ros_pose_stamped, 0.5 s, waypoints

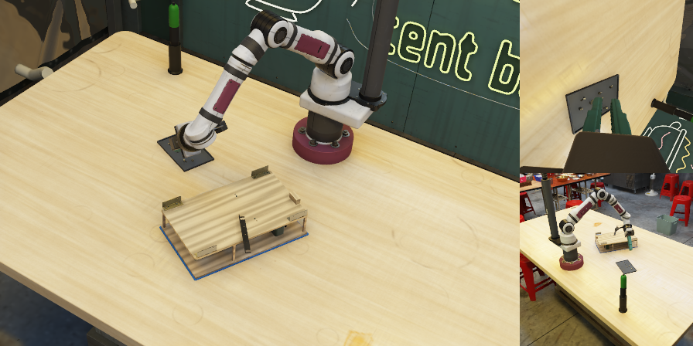R 329 -265 98, -41 -59 -69, -36 -59 72, 11. Camera 1498 624 1301, -66 -36 -66, -52 85 5
pose: {position: {x: 0.3286, y: -0.2646, z: 0.0982}, orientation: {x: 0.883, y: -0.258, z: -0.124, w: 0.373}}
gripper: {position: 0.0111}

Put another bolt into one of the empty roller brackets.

pose: {position: {x: 0.2839, y: -0.2951, z: 0.0789}, orientation: {x: 0.883, y: 0.056, z: -0.247, w: 0.394}}
